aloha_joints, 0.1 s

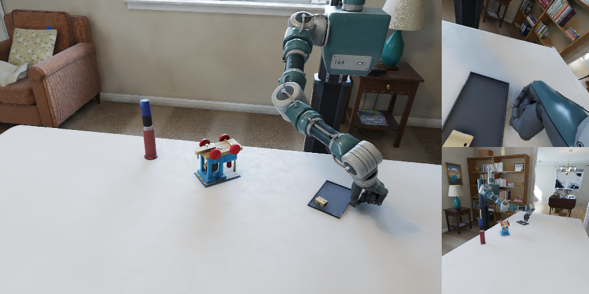R joints 61 7 -60 49 82 -95 -96, 561 22 2, 3 -11 -99, -68 73 -10, 0, tips 17 41 106, 19 54 108, 7 44 69, -10 41 62, -21 40 56. Torso joints 645. Base. Camera 1399 -257 662, -85 -12 -51, -15 99 1
[1.062, 0.120, -1.044, 0.850, 1.430, -1.666, -1.682, 0.00, 0.017, 0.041, 0.106, 0.019, 0.054, 0.108, 0.007, 0.044, 0.069, -0.010, 0.041, 0.062, -0.021, 0.040, 0.056, 0.645, 0.000, 0.000, 0.000]

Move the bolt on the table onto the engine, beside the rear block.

[1.066, 0.120, -1.041, 0.857, 1.432, -1.672, -1.675, 0.00, 0.017, 0.042, 0.106, 0.019, 0.053, 0.107, 0.007, 0.044, 0.070, -0.010, 0.041, 0.061, -0.021, 0.040, 0.055, 0.645, 0.000, 0.000, 0.000]
